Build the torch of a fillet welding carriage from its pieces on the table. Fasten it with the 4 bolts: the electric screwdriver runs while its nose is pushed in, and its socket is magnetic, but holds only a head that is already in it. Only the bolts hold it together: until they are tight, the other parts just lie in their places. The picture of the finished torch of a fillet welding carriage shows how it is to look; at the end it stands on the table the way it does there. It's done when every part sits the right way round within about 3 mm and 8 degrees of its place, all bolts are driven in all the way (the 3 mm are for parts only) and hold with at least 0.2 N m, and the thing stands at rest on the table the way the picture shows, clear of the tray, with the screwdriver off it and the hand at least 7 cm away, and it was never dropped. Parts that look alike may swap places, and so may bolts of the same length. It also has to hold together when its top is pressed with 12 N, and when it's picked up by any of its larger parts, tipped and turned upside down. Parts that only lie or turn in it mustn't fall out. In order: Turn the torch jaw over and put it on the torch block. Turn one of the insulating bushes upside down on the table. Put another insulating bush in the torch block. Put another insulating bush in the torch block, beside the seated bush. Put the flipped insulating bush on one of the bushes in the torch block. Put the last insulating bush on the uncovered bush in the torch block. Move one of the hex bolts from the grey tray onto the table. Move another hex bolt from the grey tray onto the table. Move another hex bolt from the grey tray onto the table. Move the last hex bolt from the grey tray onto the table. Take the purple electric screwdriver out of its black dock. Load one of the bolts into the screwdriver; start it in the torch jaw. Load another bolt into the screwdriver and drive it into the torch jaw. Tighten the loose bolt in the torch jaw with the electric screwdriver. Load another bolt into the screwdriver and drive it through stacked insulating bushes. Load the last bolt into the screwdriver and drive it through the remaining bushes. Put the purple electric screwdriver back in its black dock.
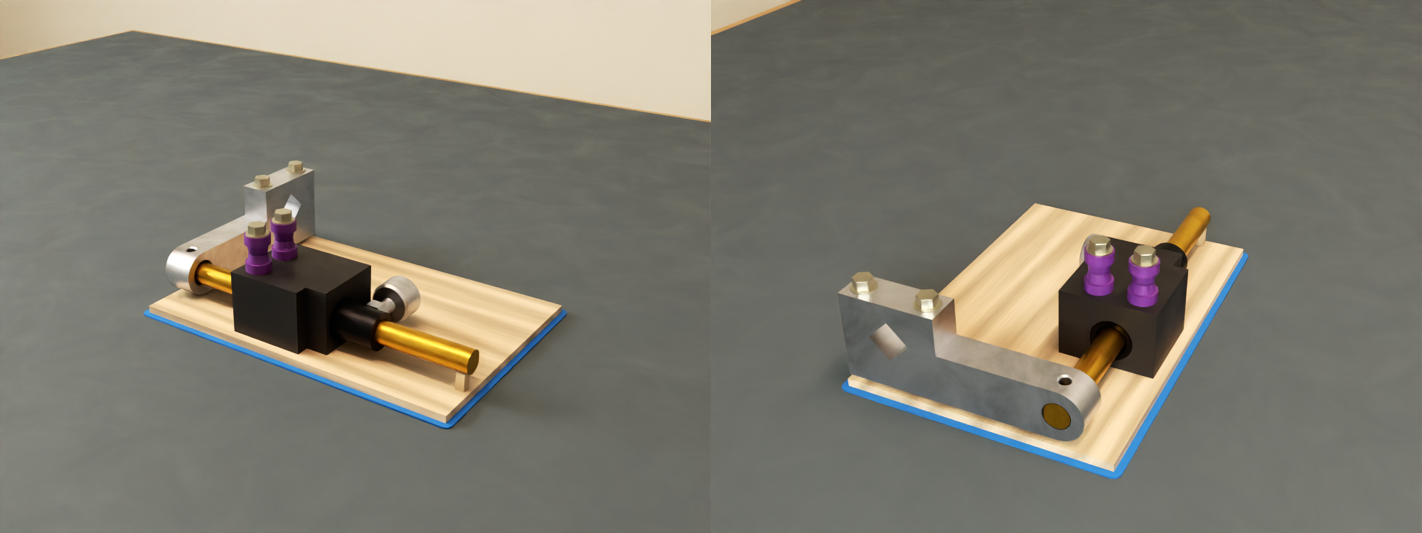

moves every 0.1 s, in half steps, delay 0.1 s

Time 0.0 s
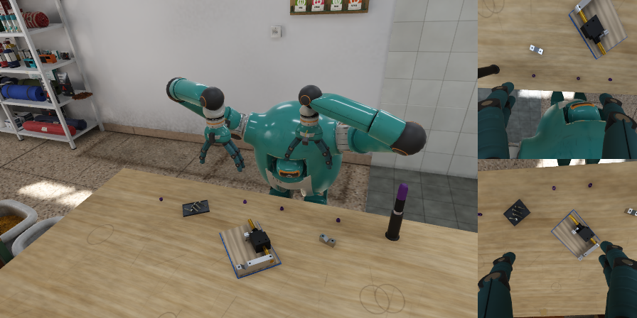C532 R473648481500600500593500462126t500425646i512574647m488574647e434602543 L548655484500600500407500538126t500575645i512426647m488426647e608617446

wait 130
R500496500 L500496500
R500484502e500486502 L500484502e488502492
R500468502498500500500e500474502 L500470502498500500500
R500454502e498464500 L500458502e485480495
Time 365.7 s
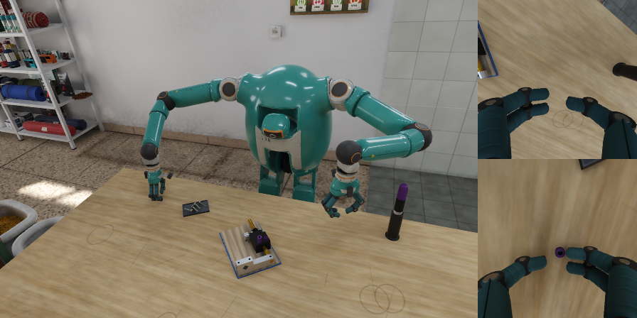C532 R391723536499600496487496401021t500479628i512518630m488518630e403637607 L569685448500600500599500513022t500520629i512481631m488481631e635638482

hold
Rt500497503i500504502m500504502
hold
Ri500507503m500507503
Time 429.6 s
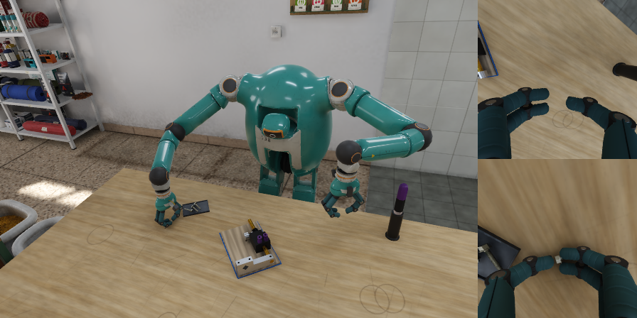C532 R410728497500600500433500426011t500485629i512514630m488512630e414661572 L569685448500600500599500513022t500520629i512481631m488481631e635638482

Rm500503501
hold
hold
hold
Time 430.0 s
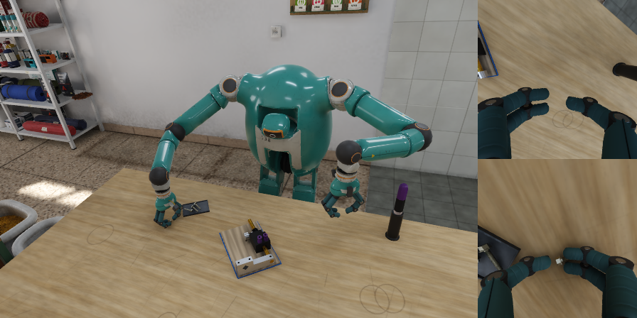C532 R410728497500600500433500426016t500483629i512516630m488516631e414661572 L569685448500600500599500513022t500520629i512481631m488481631e635638482

hold
hold
hold
hold
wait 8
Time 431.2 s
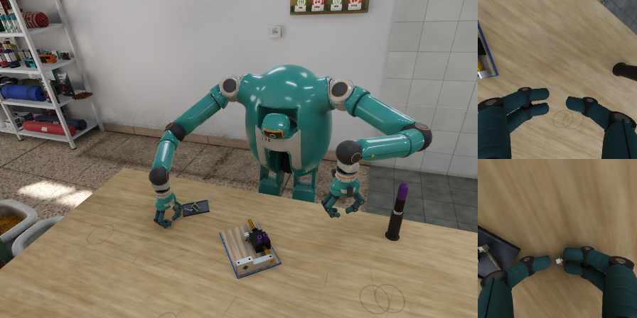C532 R410728497500600500433500426016t500483629i512516630m488516631e414661572 L569685448500600500599500513022t500520629i512481631m488481631e635638482

hold
hold
hold
hold
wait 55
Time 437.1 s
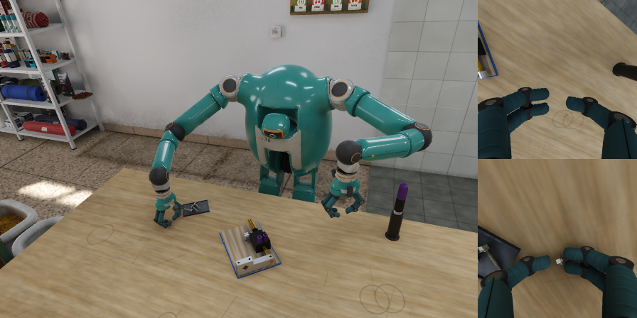C532 R410728497500600500433500426016t500483629i512516630m488516631e414661572 L569685448500600500599500513022t500520629i512481631m488481631e635638482

hold
hold
hold
hold
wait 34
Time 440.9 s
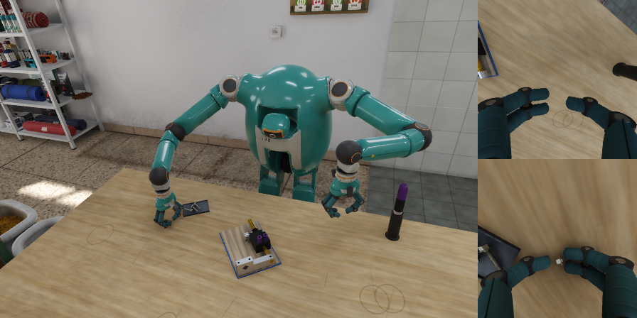C532 R410728497500600500433500426016t500483629i512516630m488516631e414661572 L569685448500600500599500513022t500520629i512481631m488481631e635638482

hold
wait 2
R500498500
R500490500
R501482502500498500500
